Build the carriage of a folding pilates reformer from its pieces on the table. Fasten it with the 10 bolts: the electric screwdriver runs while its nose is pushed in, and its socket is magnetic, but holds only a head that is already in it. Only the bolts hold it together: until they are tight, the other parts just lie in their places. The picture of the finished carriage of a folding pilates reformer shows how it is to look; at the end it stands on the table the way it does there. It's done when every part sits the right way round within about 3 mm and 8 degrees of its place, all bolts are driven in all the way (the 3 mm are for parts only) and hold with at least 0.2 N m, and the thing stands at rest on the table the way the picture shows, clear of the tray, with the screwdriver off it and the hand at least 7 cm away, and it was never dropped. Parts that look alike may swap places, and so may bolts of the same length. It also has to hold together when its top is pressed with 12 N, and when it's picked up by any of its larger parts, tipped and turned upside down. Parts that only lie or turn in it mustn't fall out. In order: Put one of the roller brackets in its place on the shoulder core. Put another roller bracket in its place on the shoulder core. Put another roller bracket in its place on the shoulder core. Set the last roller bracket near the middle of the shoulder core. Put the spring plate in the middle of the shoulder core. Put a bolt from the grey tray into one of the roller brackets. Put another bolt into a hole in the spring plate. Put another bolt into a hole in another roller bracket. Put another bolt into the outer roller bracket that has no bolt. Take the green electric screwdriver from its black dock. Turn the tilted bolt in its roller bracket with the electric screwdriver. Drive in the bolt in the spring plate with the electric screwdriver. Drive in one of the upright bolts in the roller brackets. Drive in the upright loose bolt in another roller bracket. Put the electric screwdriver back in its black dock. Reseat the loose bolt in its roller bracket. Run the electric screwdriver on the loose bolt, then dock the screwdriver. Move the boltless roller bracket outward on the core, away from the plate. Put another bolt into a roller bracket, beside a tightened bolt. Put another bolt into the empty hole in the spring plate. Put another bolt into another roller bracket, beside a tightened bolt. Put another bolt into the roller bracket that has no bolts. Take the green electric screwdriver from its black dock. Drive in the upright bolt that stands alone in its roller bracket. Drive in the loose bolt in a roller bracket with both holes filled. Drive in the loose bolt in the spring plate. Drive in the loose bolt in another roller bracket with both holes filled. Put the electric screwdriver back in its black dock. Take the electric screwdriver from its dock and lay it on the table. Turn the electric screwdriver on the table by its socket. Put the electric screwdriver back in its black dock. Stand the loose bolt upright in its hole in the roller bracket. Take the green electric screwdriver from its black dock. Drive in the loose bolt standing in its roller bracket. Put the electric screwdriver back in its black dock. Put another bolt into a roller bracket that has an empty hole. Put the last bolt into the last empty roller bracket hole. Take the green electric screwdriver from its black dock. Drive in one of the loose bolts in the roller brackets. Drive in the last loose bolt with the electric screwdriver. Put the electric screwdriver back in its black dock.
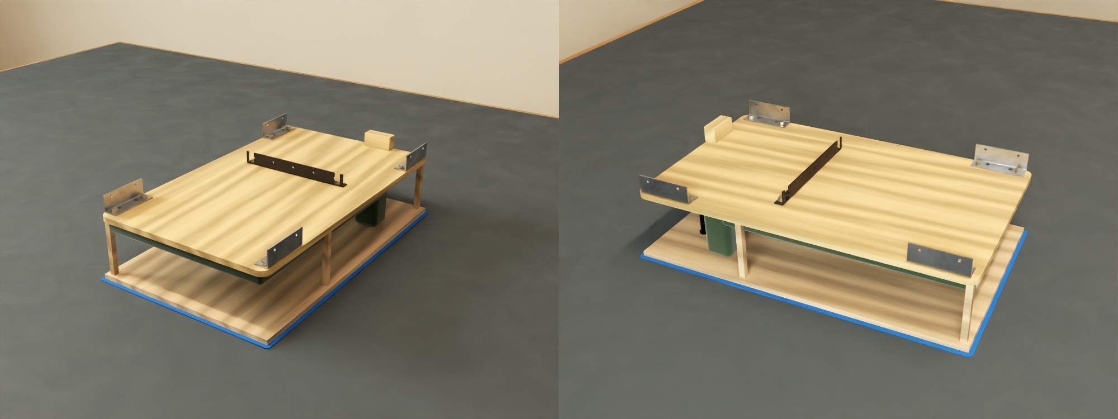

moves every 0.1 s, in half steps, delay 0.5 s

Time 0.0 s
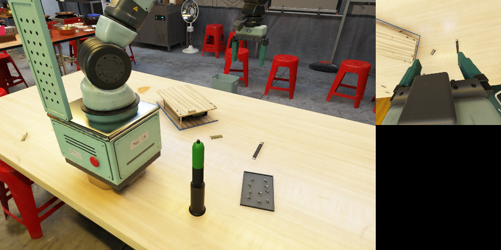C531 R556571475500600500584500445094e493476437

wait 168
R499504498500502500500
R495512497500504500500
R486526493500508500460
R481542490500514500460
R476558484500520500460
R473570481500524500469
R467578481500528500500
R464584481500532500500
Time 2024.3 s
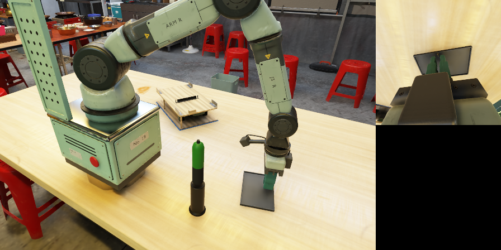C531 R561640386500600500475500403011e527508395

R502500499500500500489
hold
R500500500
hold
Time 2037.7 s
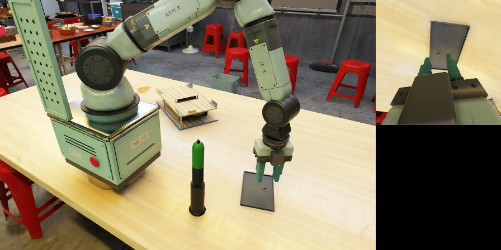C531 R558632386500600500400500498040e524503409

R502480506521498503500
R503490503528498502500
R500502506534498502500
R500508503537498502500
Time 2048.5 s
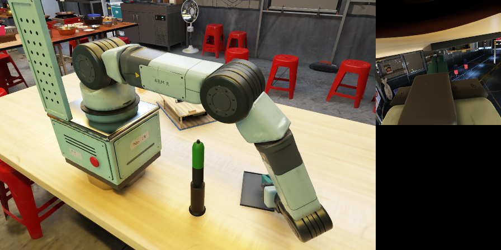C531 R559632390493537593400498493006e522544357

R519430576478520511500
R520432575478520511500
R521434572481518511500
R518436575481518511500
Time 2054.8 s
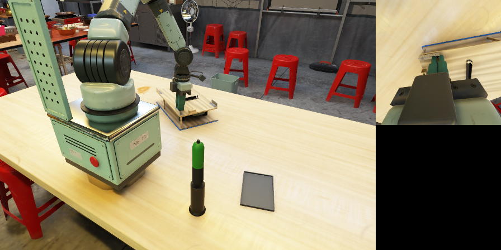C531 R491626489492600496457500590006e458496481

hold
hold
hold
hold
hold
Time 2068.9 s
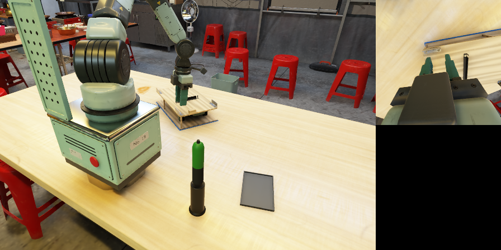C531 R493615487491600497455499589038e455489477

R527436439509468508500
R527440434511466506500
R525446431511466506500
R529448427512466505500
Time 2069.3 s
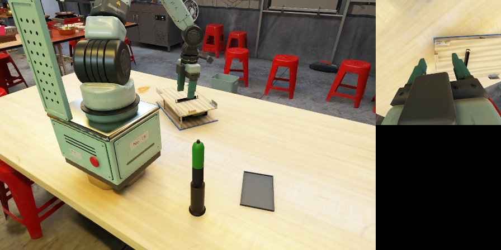C531 R499600478487599499442493581066e458478465

R529452430513466502500
R526454432513464499500
R522454433514464498500
R517458432513466497500
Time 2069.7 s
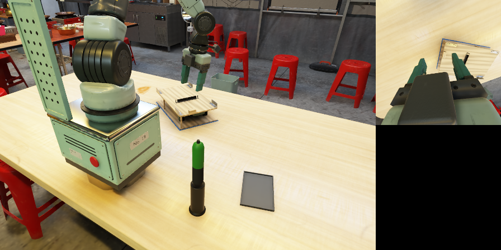C531 R504588464482598503424484564066e463469450

R515466432513466497500
R513470427512464495500
R511474427512466492500
R509478428511466491500
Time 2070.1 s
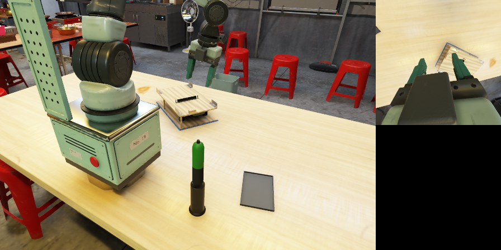C531 R510578449480598508411479540066e464463435

R508484430508466491500
R508486430508466491500
R508488430506466489500
R506488428505464488500
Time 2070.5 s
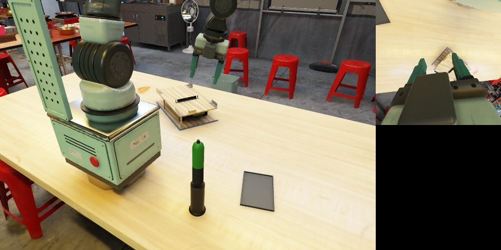C531 R513571435482598512403480515066e463460423

R502492429504464489500
R500496431504464489500
R496502429501464489500
R494506426499464487500
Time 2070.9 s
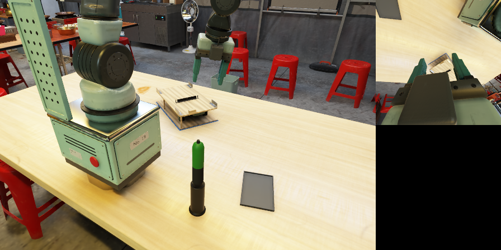C531 R515568420486598515401487490066e460458415

R489510427498464489500
R486510430496466490500
R484512429494464490500
R484518429494464490500
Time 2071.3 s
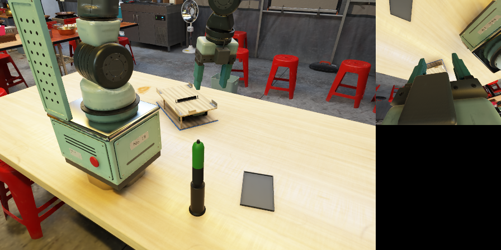C531 R515567405490599514407496465066e458458410

R479524431493464492500
R478532432492466494500
R480536438490468495500
R482534446492472497500
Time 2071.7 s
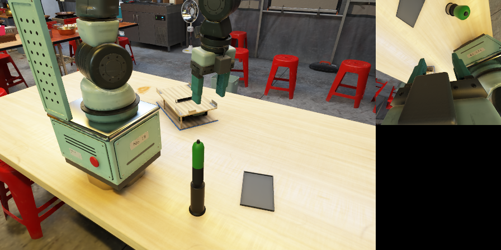C531 R512569390495599510419502442066e457458407

R486530457493478498500
R489522470493484498500
R496512483496490498500
hold
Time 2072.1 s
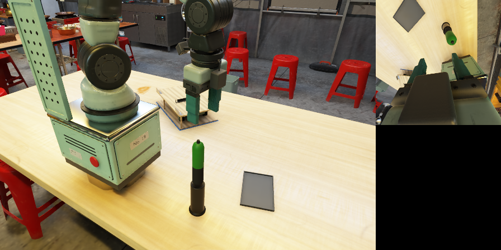C531 R508575376499600505436503423066e463459408

hold
hold
hold
hold
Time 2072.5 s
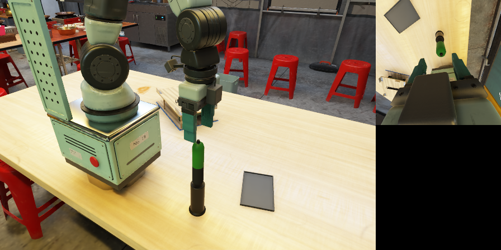C531 R506580369500600501446500416066e469460408

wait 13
R500500500498500501484
R499506498
R499514498500500500500
R498524494
R498534491
R498544491
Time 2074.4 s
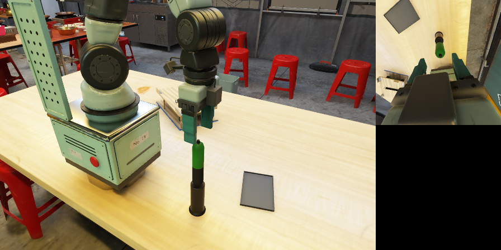C531 R506580369500600500446500416066e469460408

R500550494
R499554496
R499554498
R500546500
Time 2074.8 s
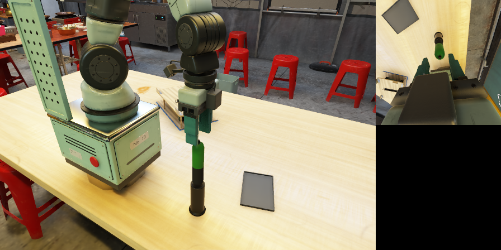C531 R506584368500600500446500416050e475462407

R500538500
R500526500
R498516501
hold
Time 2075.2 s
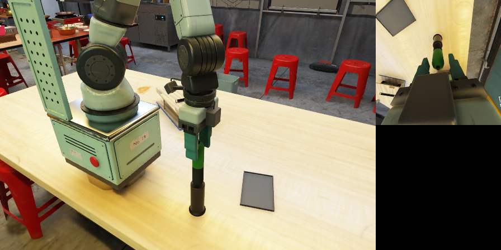C531 R505594367500600500446500416050e486467403

hold
hold
R500500500500500500460
R500500500500500500460
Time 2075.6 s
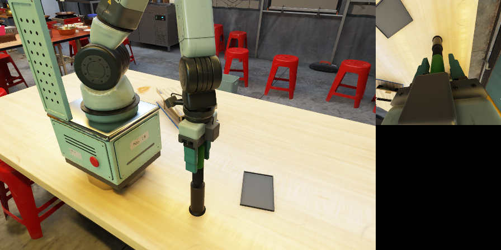C531 R505602367500600500446500416050e491470399

R500500500500500500460
R500500500500500500460
R500500500500500500490
R499498496498500501490
R499498496498500501490
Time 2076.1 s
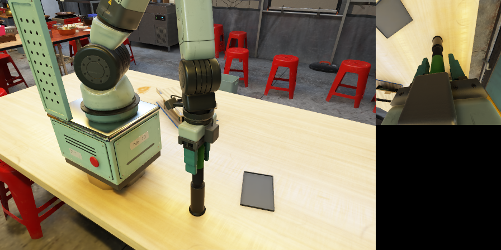C531 R505602367500600500446500416044e491470399

R499498496498500501490
hold
hold
hold
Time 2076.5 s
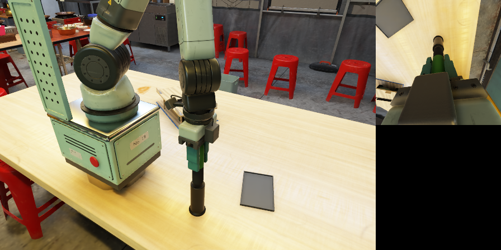C531 R505602367500600501446501416030e491469399

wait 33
R499496498
R497486497
R499474498
R500458497
R500442497
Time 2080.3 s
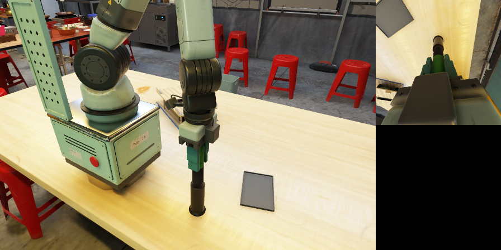C531 R505602367500600501447501415030e491469399

R500428500
R503420503
R508424512500496500500
R515434524500490500500
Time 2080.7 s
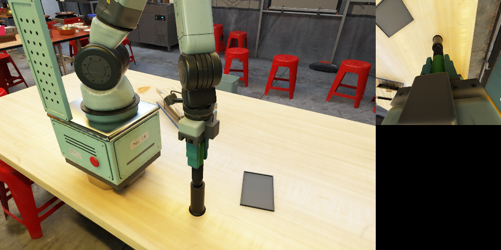C531 R505597367499600500446500416030e487467402

R526452541500482500500
R536470559500476500500
R543484571500468500500
R550494579502464499500
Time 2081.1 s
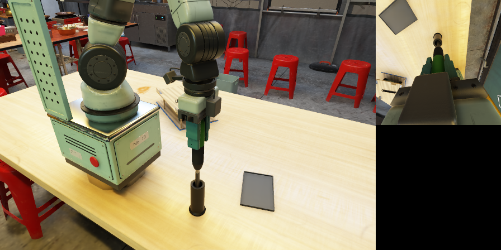C531 R506582368499600500447500415030e472461408

R551500583502464499500
R549502587500462500500
R544502587500462500500
R537500588502462499500
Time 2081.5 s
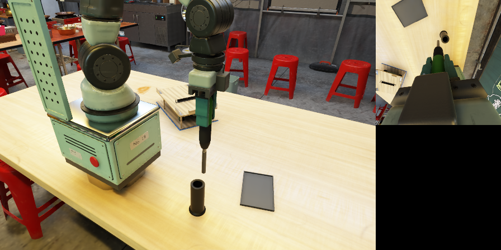C531 R512574379499600500462499407030e463458409

R529498588502462499500
R522498592500462500500
R516500597500462500500e505506536
R512500599500464500500
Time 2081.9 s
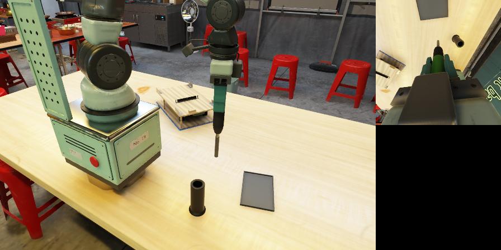C531 R522575397499600500489500401030e467460415

R510500600502464499500
R509498601502462499500
R507498600501462502500
R507498603501462502500
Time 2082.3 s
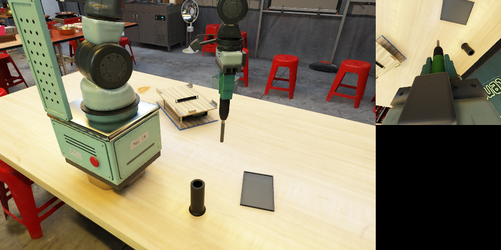C531 R527575416499600500517500401030e468461421

R510498600500464500500
R512498601500462500500
R510500600502462499500
R507500600502464499500
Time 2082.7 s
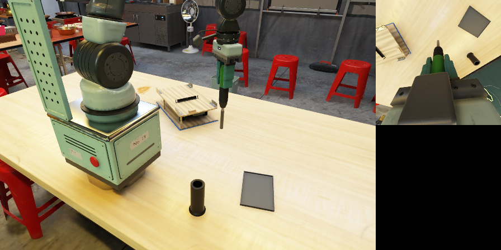C531 R529575437499600500542500409030e469462428

R502498602502464499500
R496498599500462500500
R485500601500462500500
R476500598500462500500
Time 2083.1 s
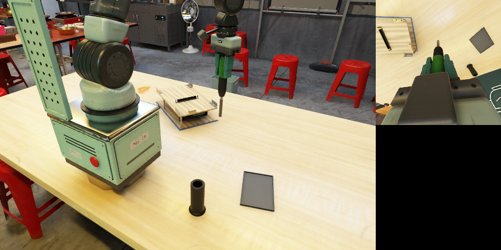C531 R531575458499600500565500424030e471466436

R469500596500462500500
R467500596500462500500
R462500594502464499500
R464500593503464500500
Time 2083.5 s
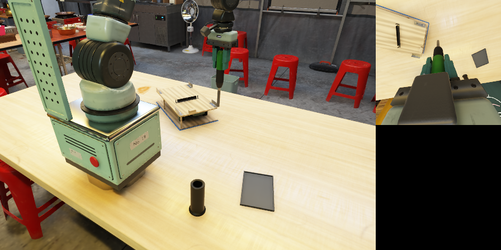C531 R530575480500600499583500445030e473470445

R464498593501462502500
R465496594500462500500
R467496596500462500500
R468500594500462500500
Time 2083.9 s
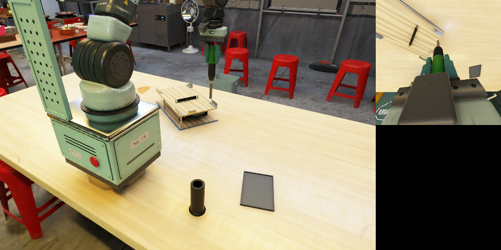C531 R523576499500600499595500469030e472473453

R468500594502462499500e494540551
R465496597502462499500
R467496593500464500500
R471502589500466500500
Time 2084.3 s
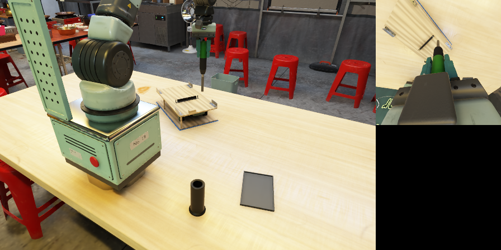C531 R515575519500600499600500496030e472479461

R475508581501470502500
R479508564503476500500
R487510540502484499500
R493512522500490500500
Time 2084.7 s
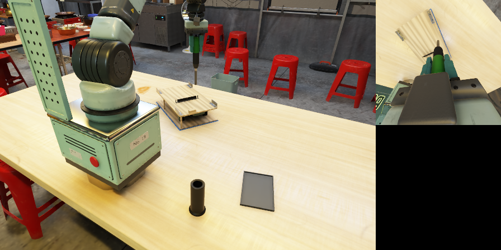C531 R508575539500600499597500523030e471489472

R498512507500496500500
R500510500
R500506500
hold
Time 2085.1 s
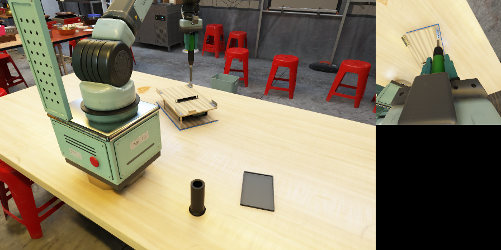C531 R503577552500600500591500540030e472499480

hold
hold
hold
hold
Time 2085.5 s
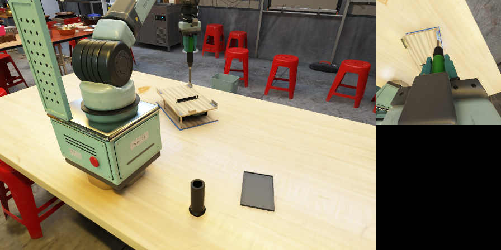C531 R503580553500600500591500542030e472500481

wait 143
R500502497
R502506496
R500512494
R499518496
R497518497
R499514498
R499510498
